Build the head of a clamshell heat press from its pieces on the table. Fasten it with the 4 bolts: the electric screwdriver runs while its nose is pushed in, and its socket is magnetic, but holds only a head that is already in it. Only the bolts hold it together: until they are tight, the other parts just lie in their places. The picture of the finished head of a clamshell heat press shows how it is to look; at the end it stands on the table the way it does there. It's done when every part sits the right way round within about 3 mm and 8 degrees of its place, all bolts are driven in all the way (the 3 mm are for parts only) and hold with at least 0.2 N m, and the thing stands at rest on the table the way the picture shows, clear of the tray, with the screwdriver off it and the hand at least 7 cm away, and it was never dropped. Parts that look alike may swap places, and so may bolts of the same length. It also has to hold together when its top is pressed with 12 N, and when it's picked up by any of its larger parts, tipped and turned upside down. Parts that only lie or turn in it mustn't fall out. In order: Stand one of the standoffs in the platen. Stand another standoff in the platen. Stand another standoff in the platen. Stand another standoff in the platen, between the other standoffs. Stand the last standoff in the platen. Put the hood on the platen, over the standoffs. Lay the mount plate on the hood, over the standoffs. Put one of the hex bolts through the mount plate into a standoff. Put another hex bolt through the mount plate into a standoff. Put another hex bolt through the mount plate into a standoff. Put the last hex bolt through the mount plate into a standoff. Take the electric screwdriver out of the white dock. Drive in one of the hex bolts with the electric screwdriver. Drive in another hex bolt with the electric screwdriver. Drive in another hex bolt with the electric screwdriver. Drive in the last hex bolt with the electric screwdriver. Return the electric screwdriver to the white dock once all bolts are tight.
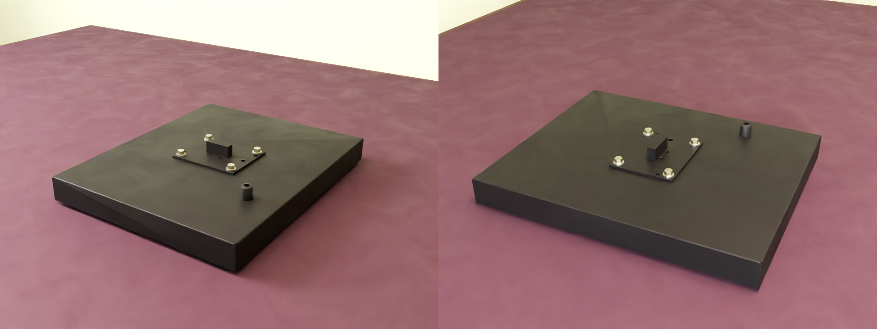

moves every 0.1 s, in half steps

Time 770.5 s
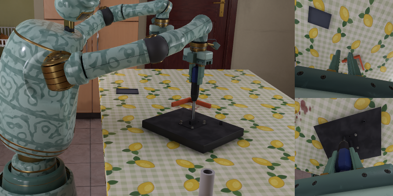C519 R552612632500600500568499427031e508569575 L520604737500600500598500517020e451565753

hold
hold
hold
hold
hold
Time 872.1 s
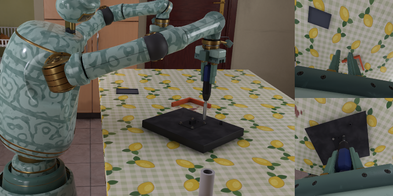C519 R562608621500600500568500427031e508567575 L520604737500600500598500518020e451564752

R501504502
R499504498
R497504499
R497504499
R497504499
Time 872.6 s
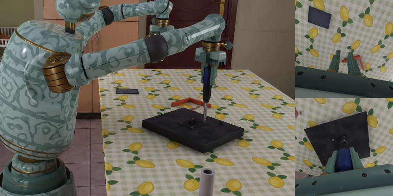C519 R562610621500600500568500427031e508568575 L520604737500600500598500518020e451564752

R498502501
R498502501
hold
R497500499
hold
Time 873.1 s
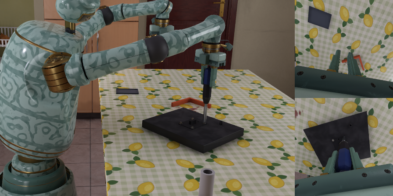C519 R562611622501600500568499427031e508568574 L520604737500600500598500518020e451564752

R499502498
hold
hold
R498502501
hold
hold
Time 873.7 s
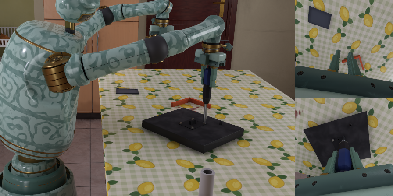C519 R562611622501600500568499427031e508569574 L520604737500600500598500518020e451564752

R499502498
hold
R497504499
hold
hold
R499504498
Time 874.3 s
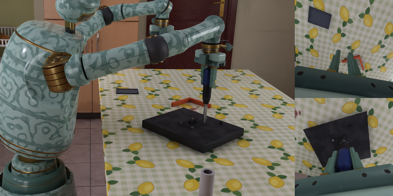C519 R562611622501600500568499427031e508569574 L520604737500600500598500518020e451564752

hold
hold
hold
R498504501
hold
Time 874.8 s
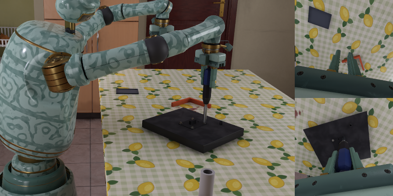C519 R562611621501600500568500427031e508569574 L520604737500600500598500518020e451564752

hold
R499500498
hold
R497502499
hold
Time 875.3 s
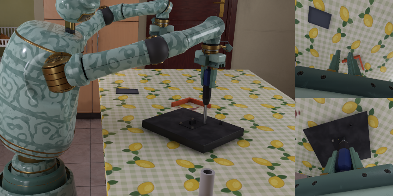C519 R562612622501600500568499427031e508569574 L520604737500600500598500518020e451564752

R500504500
hold
hold
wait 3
R497504499
hold
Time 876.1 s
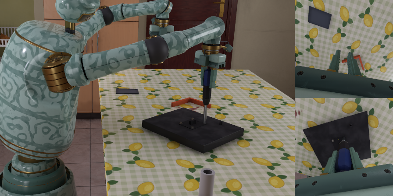C519 R562612622501600500568499427031e508569574 L520604737500600500598500518020e451564752

hold
R500504500
hold
hold
hold
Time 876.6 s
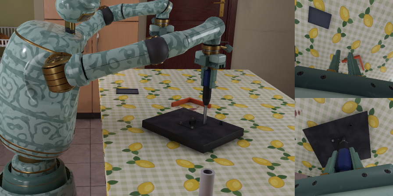C519 R562612622501600500568499427031e508569574 L520604737500600500598500518020e451564752

R497506499
R500504500
R500504500
hold
R498502501
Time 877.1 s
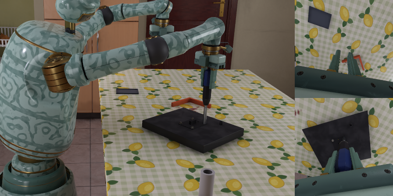C519 R562613621500600499568499427030e508570574 L520604737500600500598500518020e451564752

hold
hold
hold
R498504501
R500502500
